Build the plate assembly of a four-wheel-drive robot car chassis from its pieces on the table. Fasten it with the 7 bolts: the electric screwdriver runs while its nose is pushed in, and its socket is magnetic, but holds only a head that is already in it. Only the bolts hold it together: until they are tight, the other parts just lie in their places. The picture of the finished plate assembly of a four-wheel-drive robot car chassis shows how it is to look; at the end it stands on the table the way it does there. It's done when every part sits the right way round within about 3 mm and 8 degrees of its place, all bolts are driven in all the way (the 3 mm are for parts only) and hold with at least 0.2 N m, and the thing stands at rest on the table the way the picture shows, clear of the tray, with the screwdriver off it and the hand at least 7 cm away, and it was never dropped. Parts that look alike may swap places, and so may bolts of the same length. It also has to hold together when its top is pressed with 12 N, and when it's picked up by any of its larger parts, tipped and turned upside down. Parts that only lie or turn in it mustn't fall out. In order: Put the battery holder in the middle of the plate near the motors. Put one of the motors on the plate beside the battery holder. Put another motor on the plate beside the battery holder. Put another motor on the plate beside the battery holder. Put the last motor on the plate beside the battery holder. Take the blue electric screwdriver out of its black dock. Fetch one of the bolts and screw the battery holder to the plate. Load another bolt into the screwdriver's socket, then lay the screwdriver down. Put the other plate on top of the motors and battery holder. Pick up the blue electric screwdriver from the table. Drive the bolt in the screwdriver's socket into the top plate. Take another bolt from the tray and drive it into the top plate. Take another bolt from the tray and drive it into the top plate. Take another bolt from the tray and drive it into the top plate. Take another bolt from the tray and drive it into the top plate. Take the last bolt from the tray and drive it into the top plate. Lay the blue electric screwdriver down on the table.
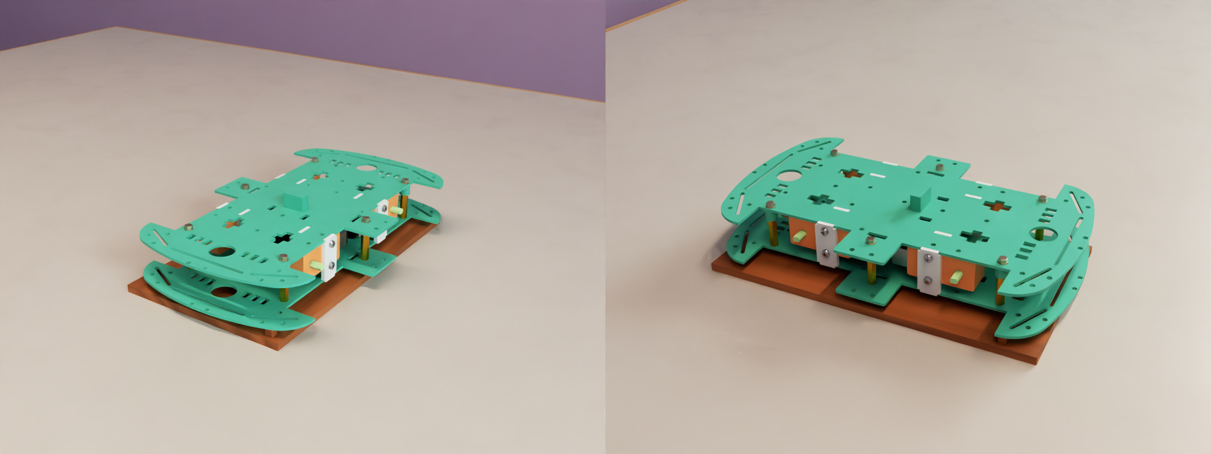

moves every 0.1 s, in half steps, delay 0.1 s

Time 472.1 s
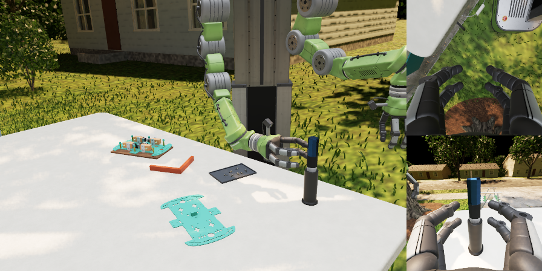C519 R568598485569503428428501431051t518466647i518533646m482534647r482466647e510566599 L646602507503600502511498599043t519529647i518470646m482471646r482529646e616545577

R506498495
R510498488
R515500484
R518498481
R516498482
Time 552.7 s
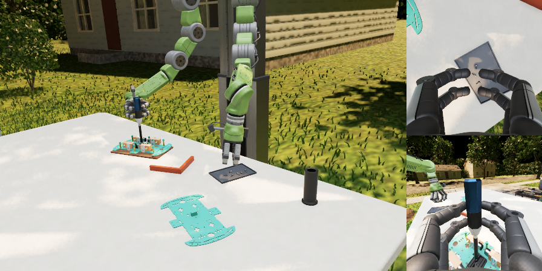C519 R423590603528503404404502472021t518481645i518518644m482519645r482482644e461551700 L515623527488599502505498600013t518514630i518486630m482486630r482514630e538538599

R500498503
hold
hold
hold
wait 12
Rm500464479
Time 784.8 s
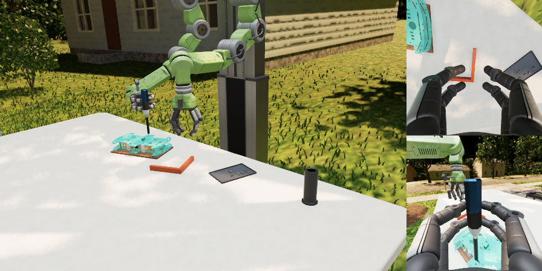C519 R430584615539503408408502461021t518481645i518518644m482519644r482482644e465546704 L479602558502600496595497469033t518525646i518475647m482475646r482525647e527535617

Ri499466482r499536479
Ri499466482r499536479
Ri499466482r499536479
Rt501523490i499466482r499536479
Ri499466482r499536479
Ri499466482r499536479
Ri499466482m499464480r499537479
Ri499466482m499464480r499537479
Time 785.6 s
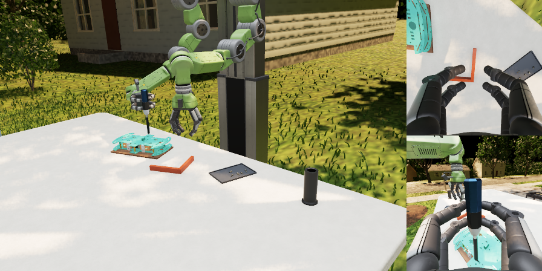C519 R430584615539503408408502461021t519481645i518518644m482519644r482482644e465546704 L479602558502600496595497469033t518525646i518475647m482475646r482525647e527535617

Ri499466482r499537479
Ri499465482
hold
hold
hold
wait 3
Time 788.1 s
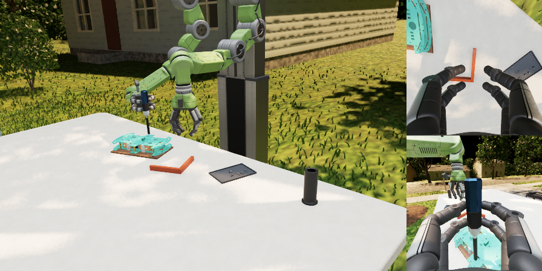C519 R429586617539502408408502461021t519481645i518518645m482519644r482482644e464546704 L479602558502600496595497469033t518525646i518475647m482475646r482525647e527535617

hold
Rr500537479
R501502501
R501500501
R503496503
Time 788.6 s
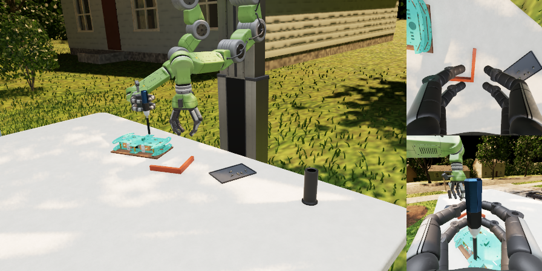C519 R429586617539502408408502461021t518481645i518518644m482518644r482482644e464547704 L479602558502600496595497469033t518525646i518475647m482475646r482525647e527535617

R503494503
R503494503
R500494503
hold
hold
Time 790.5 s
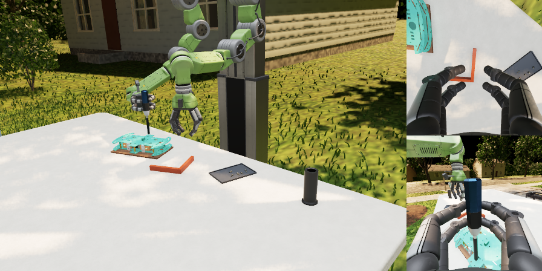C519 R429586617539503408408502461021t518481645i518518644m482519644r482482644e464547704 L479602558502600496595497469033t518525646i518475647m482475646r482525647e527535617

R501502507
R500502506
R499504501
R499504499
R503502497
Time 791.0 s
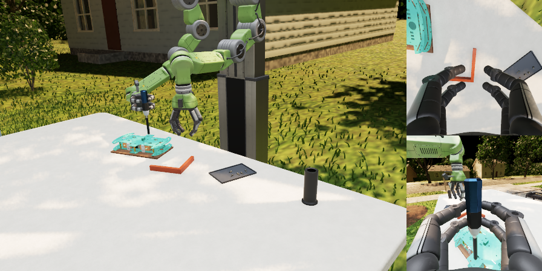C519 R429586618539502408408502461021t518481645i518518644m482518644r482482644e464547704 L479602558502600496595497469033t518525646i518475647m482475646r482525647e527535617

R506502497
R507502499
R508504500
R511502503
R511502506
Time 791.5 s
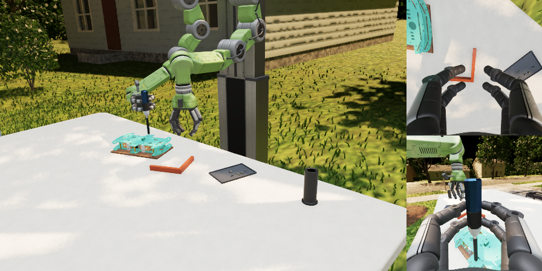C519 R429586617539503408408502461021t518481645i518518644m482519644r482482644e464547704 L479602558502600496595497469033t518525646i518475647m482475646r482525647e527535617

R508502509t501524489
R502502509
R500502508
R495502507t500524489
R494504503
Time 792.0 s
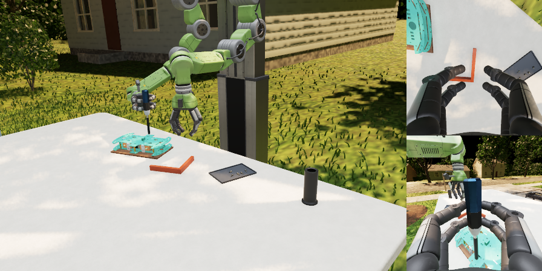C519 R430586618539502408408501461021t519481645i518518644m482519644r482482644e465547704 L479602558502600496595497469033t518525646i518475647m482475646r482525647e527535617

R494504500
R496502498r500537478
R499502496
R503502494
R506502495
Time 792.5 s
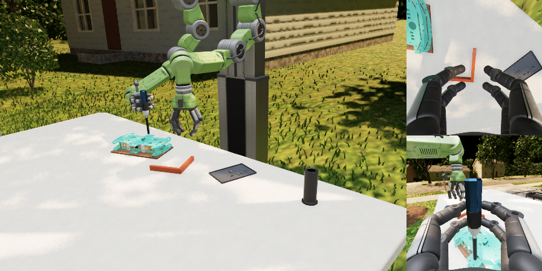C519 R428586617539502408408502461021t519481645i518518644m482518644r482481645e463547704 L479602558502600496595497469033t518525646i518475647m482475646r482525647e527535617

R509502498
R511502501
R511502503
R505504506
R501504507
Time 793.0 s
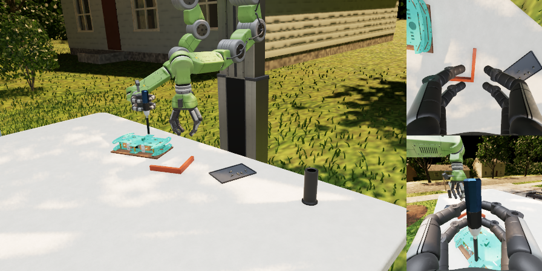C519 R430586617539503408408502461021t518481645i518518645m482519644r482482644e465547704 L479602558502600496595497469033t518525646i518475647m482475646r482525647e527535617

hold
R501504501
hold
hold
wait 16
Rm500465481
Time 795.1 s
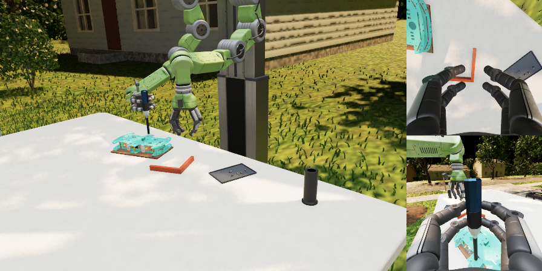C519 R429586617539503408408502461021t519481645i518518644m482518644r482482644e464547704 L479602558502600496595497469033t518525646i518475647m482475646r482525647e527535617

hold
hold
hold
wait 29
Rm501465481
Rm501465481r501537479
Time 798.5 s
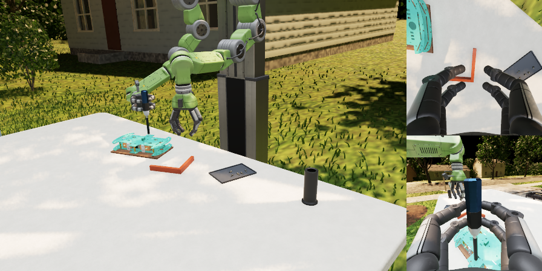C519 R429586617539503408408502461021t519481645i518518644m482518644r482482644e464547704 L479602558502600496595497469033t518525646i518475647m482475646r482525647e527535617

Rm501465481r501537479
Rm501465481r501537479
Rm501465481r501537479
Ri501465480m501465481r501537479
Ri501465480m501465481r501537479
Rm501465481r501537479
Rm501465481r501537479
Ri501465480m501465481
Ri501465480m501465481
Ri501465480m501465481
Ri501465480m501465481
Ri501465480m501465481
Ri501465480m501465481
Ri501465480m501465481
Ri501465480m501465481
Ri501465480m501465481
Ri501465480m501465481
Ri501465480m501465481r501537478
Ri501465480m501465481r501537478
Ri501465480m501465481
Ri501465480m501465481
Ri501465480m501465481r501537478
Ri501465480m501465481r501537478
Ri501465480m501465481r501537478
Ri501465480m501465481r501537478
Ri501465480m501465481r501537478
Ri501465480m501465481r501537478
Ri501465480m501465481r501537478
Ri501465480m501465481r501537478
Ri501465480m501465481r501537478
Ri501465480m501465481r501537478
Ri501465480m501465481r501537478
Ri501465480m501465481r501537478
Ri501465480m501465481r501537478
Ri501465480m501465481r501537478
Ri501465480m501465481r501537478
Ri501465480m501465481r501537478
R504502502i501465480m501465481r501537478
R504500502i501465480m501465481r501537478
R506498500i501465480m501465481r501537478
R504494499t499524488i501465480m501465481r501537479
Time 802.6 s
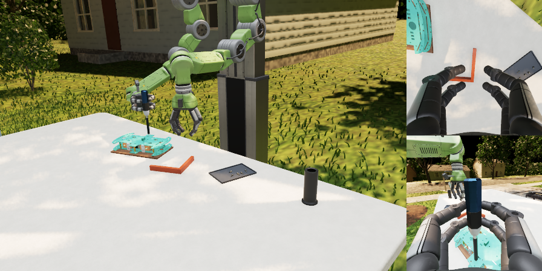C519 R429586617539503408408502461021t519481645i518518644m482518644r482482644e464547704 L479602558502600496595497469033t518525646i518475647m482475646r482525647e527535617

R504490496i501465480m501465481r501537479
R503488494i501465480m501465481r501537479
R502488496i501465480m501465481r501536479
Ri501465480m501465481r501536479
R503496500i501465480m501465481r501536479
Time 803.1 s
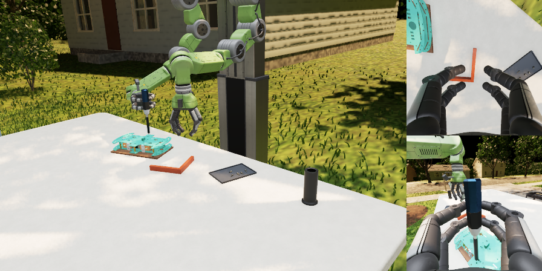C519 R430584616539503408408502461021t518481645i518518644m482519644r482482644e465546704 L479602558502600496595497469033t518525646i518475647m482475646r482525647e527535617

Ri501465480m501465481r501536479
Ri501465480m501465481r501536479
Ri501465480m501465481r501536479
Ri501465480m501465481r501536479
Ri501465480m501465481r501536479
Ri501465480m501465481r501536479
Ri501465480m501465481r501536479
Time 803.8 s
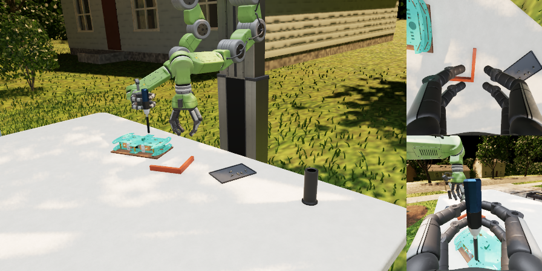C519 R430584616539503408408502461021t518481645i518518644m482519644r482482644e465546704 L479602558502600496595497469033t518525646i518475647m482475646r482525647e527535617

Ri501465480m501465481r501536479
Ri501465480m501465481r501536479
Ri501465480m501465481r501536479
Ri501465480m501465481r501536479
Ri501465480m501465481r501536479
Ri501465480m501465481r501536479
Ri501465480m501465481r501536479
Ri501465480m501465481r501536479
Ri501465480m501465481r501536479
Rt501524488i501465480m501465481
Rm501465481
hold
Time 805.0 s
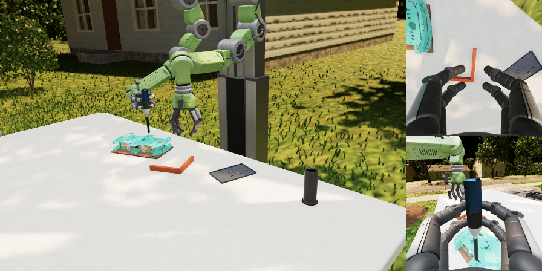C519 R430584616539503408408502461021t518481645i518518644m482519644r482482644e465546704 L479602558502600496595497469033t518525646i518475647m482475646r482525647e527535617

Rt500524489
hold
hold
hold
hold
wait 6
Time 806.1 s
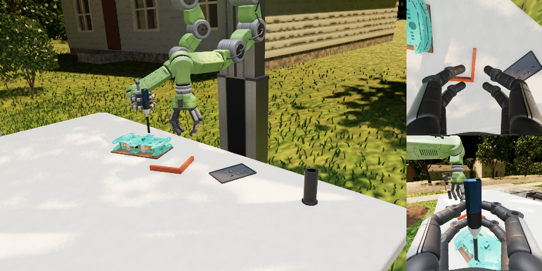C519 R430584616539503408408502461021t518481645i518518644m482519644r482482644e465546704 L479602558502600496595497469033t518525646i518475647m482475646r482525647e527535617

hold
hold
hold
hold
hold
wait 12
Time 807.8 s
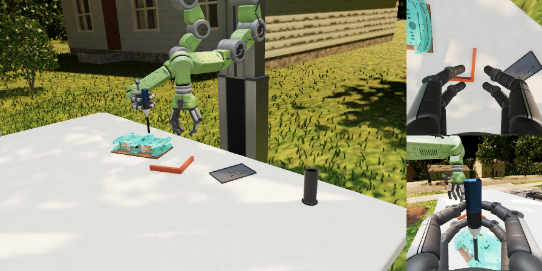C519 R430584616539503408408502461021t518481645i518518644m482519644r482482644e465546704 L479602558502600496595497469033t518525646i518475647m482475646r482525647e527535617

hold
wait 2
R500502506499500499500
R498506510
R498506510499500499500
R498502504
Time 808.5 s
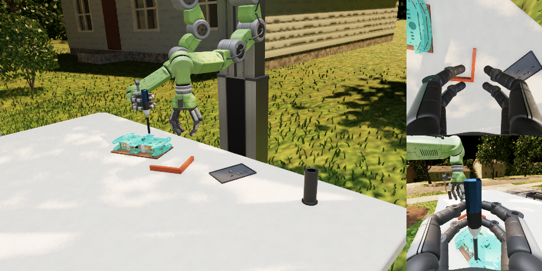C519 R430585617539502408408503461021t518481645i518518644m482519644r482482644e465546704 L479602558502600496595497469033t518525646i518475647m482475646r482525647e527535617

R501502501
hold
R501502501
R501502501
R503504503
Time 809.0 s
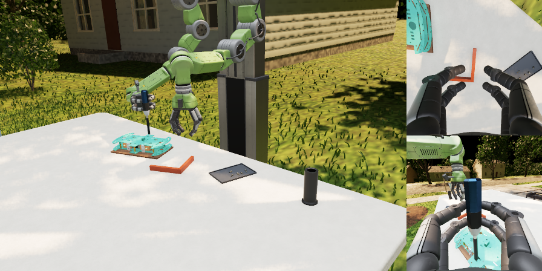C519 R429586617539502408408503461021t518481645i518518644m482518644r482482644e464547704 L479602558502600496595497469033t518525646i518475647m482475646r482525647e527535617

hold
R501504501
hold
hold
hold
hold
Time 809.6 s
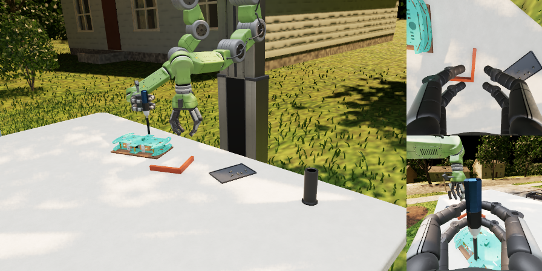C519 R429586617539501408408503461021t518481645i518518644m482518644r482482644e464547704 L479602558502600496595497469033t518525646i518475647m482475646r482525647e527535617

hold
hold
hold
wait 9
R503498503
R501494501
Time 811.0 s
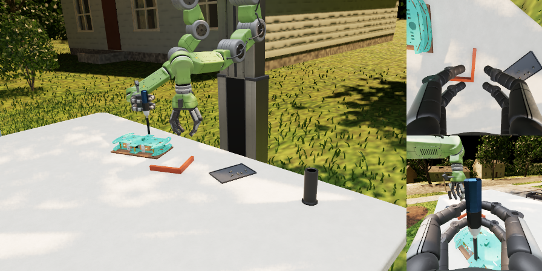C519 R429586617539501408408503461021t518481645i518518644m482518644r482482644e464547704 L479602558502600496595497469033t518525646i518475647m482475646r482525647e527535617

R501494501
R501492501
R500494503
hold
hold
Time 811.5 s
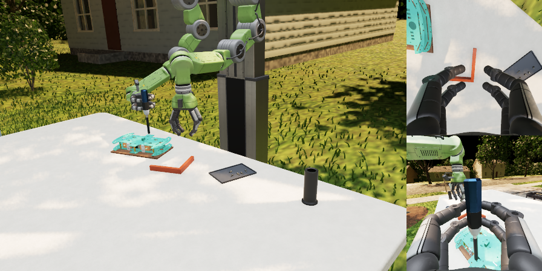C519 R429585617539502408408503461021t518481645i518518644m482519644r482482644e465547704 L479602558502600496595497469033t518525646i518475647m482475646r482525647e527535617

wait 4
R500498500
R500500500
R501502501
hold
R501502501
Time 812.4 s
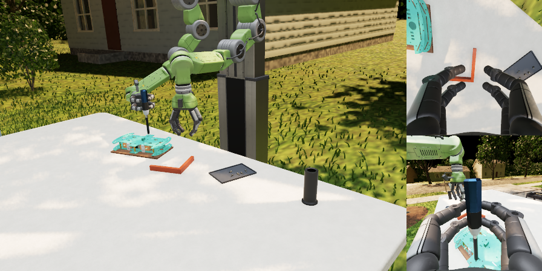C519 R429585617539502408408503461021t518481645i518518644m482519644r482482644e464547704 L479602558502600496595497469033t518525646i518475647m482475646r482525647e527535617

R501502501
R501504501
R501504501
hold
hold
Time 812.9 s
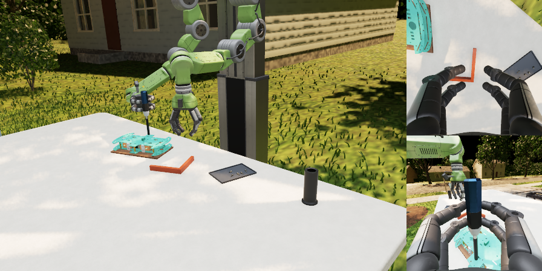C519 R429587617539502408408503461021t518481645i518518644m482519644r482482644e463547704 L479602558502600496595497469033t518525646i518475647m482475646r482525647e527535617

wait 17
R501500501
R501504501
R501506501
R504510502
R504510502
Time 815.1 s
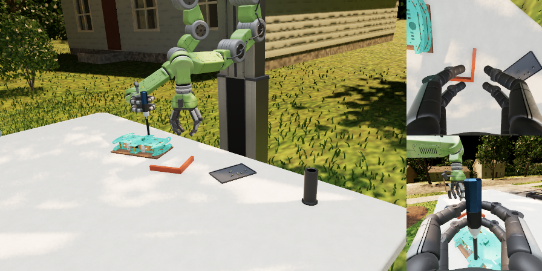C519 R429587617539501408408503461021t518481645i518518644m482518644r482482644e463547703 L479602558502600496595497469033t518525646i518475647m482475646r482525647e527534617

R504510502
hold
hold
R504502502
R501500501
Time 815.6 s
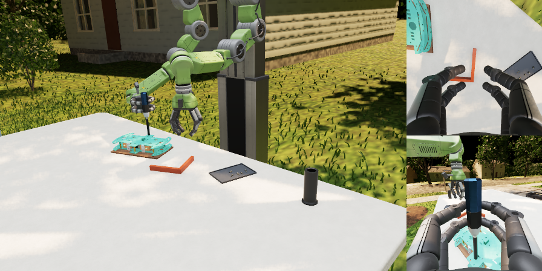C519 R429588617539501408408503461021t518481645i518518644m482518644r482482644e463547703 L479602558502600496595497469033t518525646i518475647m482475646r482525647e527535617

R501498501
hold
hold
hold
hold
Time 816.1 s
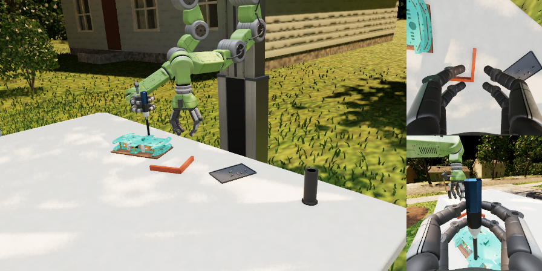C519 R429587617539501408408503461021t518481645i518518644m482518644r482482644e463547703 L479602558502600496595497469033t518525646i518475647m482475646r482525647e527535617

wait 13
R504504502
R504506502
hold
R503506503
R503506503
hold
R503506500
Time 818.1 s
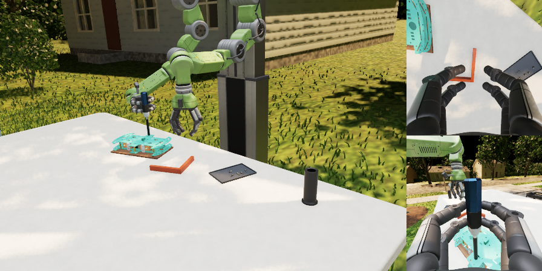C519 R429588617539501408408503461021t518481645i518518644m482518644r482482644e463547703 L479602558502600496595497469033t518525646i518475647m482475646r482525647e527534617

hold
R503506503
R503506503
hold
R504506502
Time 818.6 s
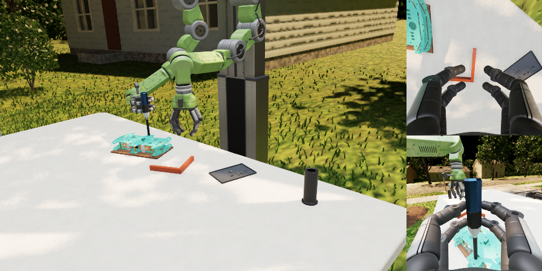C519 R429588617539501408408503461021t518481645i518518644m482518644r482482644e462547703 L479602558502600496595497469033t518525646i518475647m482475646r482525647e527535617

R504508502
hold
hold
hold
R503506503
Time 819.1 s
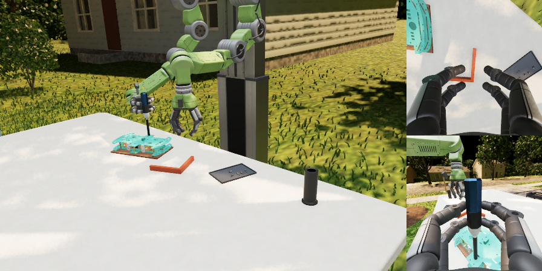C519 R429588617539501408408503461021t518481645i518518644m482518644r482482644e462548703 L479602558502600496595497469033t518525646i518475647m482475646r482525647e527535617

R503508503
hold
hold
hold
hold
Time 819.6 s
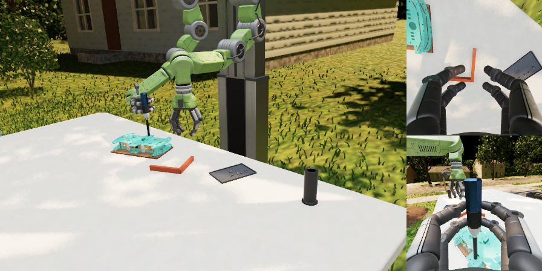C519 R429589617539501408408503461021t518481645i518518644m482518644r482482644e462548703 L479602558502600496595497469033t518525646i518475647m482475646r482525647e527535617

R504508502i501464479
hold
Rm501466482
Rm501465481
Rt500522490i501461476m501462478r501534482
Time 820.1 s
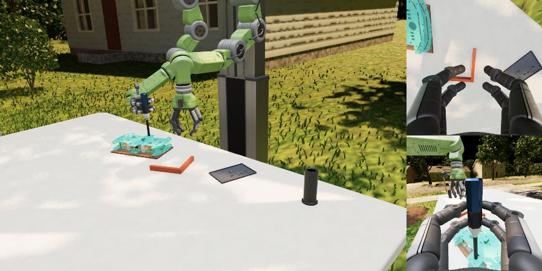C519 R429589617539501408408503461021t518483644i518520646m482520646r482483643e462548703 L479602558502600496595497469033t518525646i518475647m482475646r482525647e527534617

Rm501463479
R503508503i501463477r501535480
Ri501464479m501465481r501536480
Ri501464479m501465481
Ri501464479m501465481
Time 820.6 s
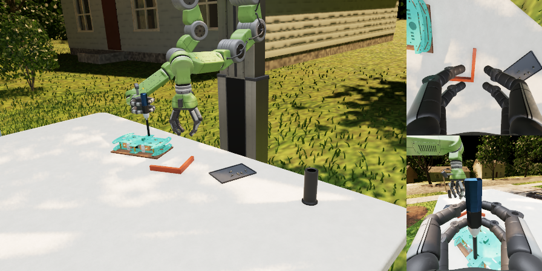C519 R429589617539501408408503461021t519481645i518518645m482518645r482482644e462548703 L479602558502600496595497469033t518525646i518475647m482475646r482525647e527534617

Ri501464479m501465481
Ri501464479m501465481
Ri501464479m501465481e524540511
Ri501464479m501465481 Le501504501
Ri501464479m501465481r501537479
Rt500525487i500465480r500536480
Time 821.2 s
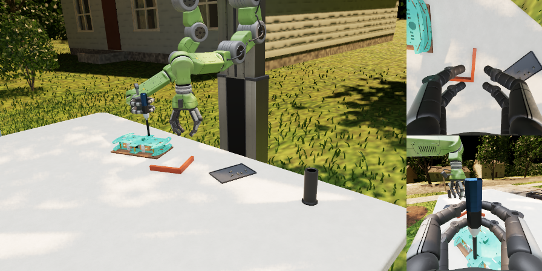C519 R428589617539501408408503461021t519481645i518518645m482518645r482482644e464552704 L479602558502600496595497469033t518525646i518475647m482475646r482525647e527536617

hold
Rm500465480
hold
hold
hold
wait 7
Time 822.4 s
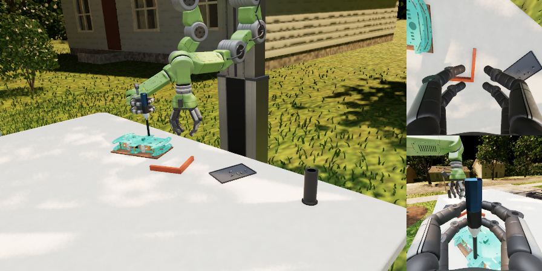C519 R428589617539501408408502461021t519482645i518519645m482518645r482482644e464552704 L479602558502600496595497469033t518525646i518475647m482475646r482525647e527535617

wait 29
Lt500502501i500498501m500498501r500502501
Lt500513503i500487503m500487503r500513503
Lt500526504i500470504m500471504r500529504
Lt500537501i500463501m500459500r500536501
Lt500534497i500468497r500532497
Li500478495m500479495r500522495
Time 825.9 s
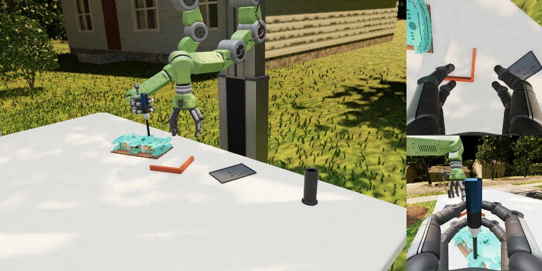C519 R428589617539501408408502461021t519482645i518519645m482518645r482482644e464552704 L479602558502600496595497469088t518552651i518448651m482447651r482552651e527535617

Lt500510497m500490497
hold
hold
Li500499500
Lr500501500
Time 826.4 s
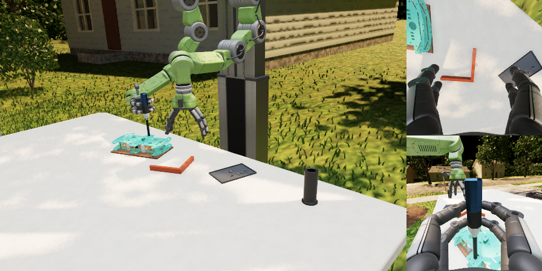C519 R428589617539501408408502461021t519482645i518519645m482518645r482482644e464552704 L479602558502600496595497469126t518574646i518427646m482426647r482573646e527535617

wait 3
R504506502 L503500500t500498501i500502501m500502501r500497501
R504504502 L509504495500502500500t500493502i500509503m500509503r500491503
R503500500501500499500 L516508488501508499500t500489503i500515504m500515504r500484504
R499498496506500495500 L524514478501512499500t500485504i500523505m500523505r500477505
R493498490510500491500 L532518473503516497500t500489502i500517503m500517503r500483503
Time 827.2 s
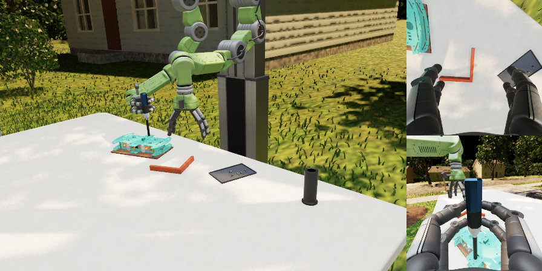C519 R428589617539501408408503461021t519482645i518519645m482518645r482482644e464552704 L480602557502600497594497467117t518567648i518434649m482434649r482566649e527535616

R485500484515500484500 L541524471503520497500t500489501i500517501m500517501r500484501
R478502479518500478500 L543524469503520497500t500496499i500506499m500507499r500494499
R476506476521500476500 L543524469504520496500t500493498i500510498m500510498r500490498
R476508476522500477500 L540522469504520496500t500494498i500505498m500505498r500495498
R474510478522500477500 L541522471503520497500t500488497i500512496m500512496r500488496
